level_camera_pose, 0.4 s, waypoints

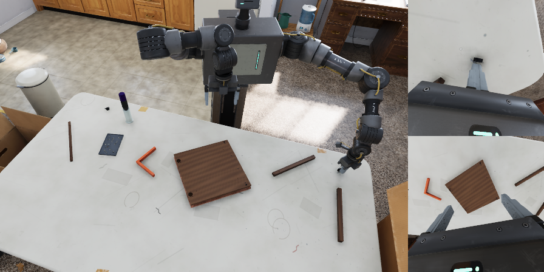R 80 758 834, 0 100 0, 100 0 5, 110. L 720 1137 738, 0 100 0, 90 0 44, 0. Base. Camera 1166, 1 76 65, 100 -1 0
R520689458500600500600500505110 L680784435500600500590500544000 B500500500

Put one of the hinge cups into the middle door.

L679784437500600500590500544000
